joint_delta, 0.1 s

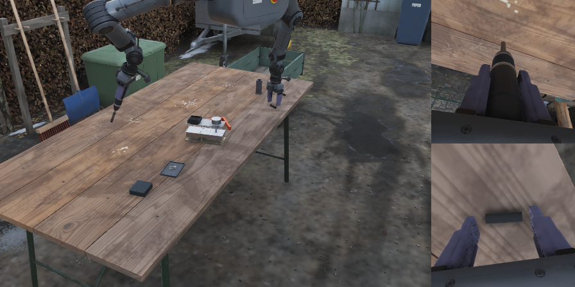R joints 25 50 -87 43 -27 6 1, 267 -565 36, 0 0 -100, -99 11 0, 64. L joints 53 67 -92 113 -47 -49 151, 405 372 295, 36 21 -91, -50 86 0, 33. Torso joints 706. Base. Camera -1121 1213 975, 64 -60 -48, -68 -73 0

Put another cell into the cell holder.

R490483520471495504537500 L501501500502499499500467 B500500500
